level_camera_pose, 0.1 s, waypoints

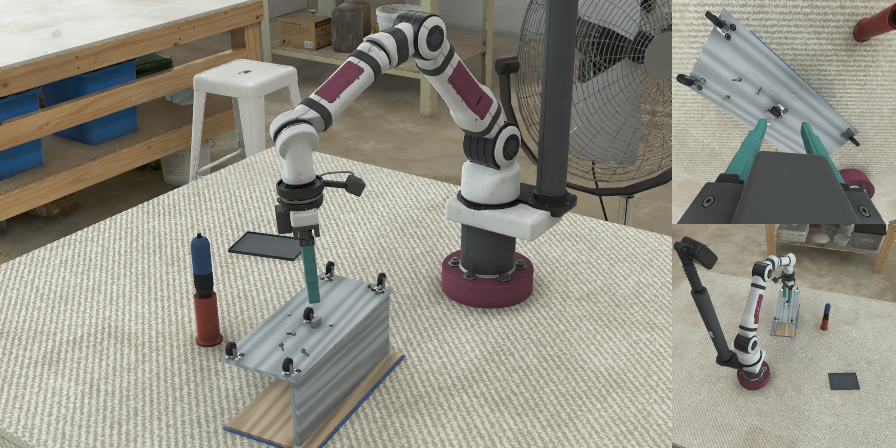R -59 705 1349, 6 100 1, -10 0 100, 50. Camera 887, -1 41 91, 100 3 0
R485676587506600501490500600050

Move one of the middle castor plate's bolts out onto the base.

R485678586511599504469500595050
